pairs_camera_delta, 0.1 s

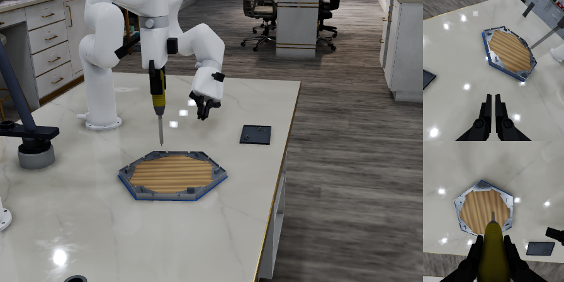R -142 -153 1293, 2 92 40, 12 -40 91, 34. L -27 -94 1564, -13 88 -46, -89 -31 -34, 6. Camera 620, -2 -92 -39

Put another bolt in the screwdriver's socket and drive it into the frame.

R: position x=-23 y=+28 z=-40 rotation rx=+0.0 ry=-0.4 rz=-0.2 grip=-34 | L: position x=+20 y=-5 z=+5 rotation rx=+7.0 ry=-19.7 rz=+6.9 grip=+2
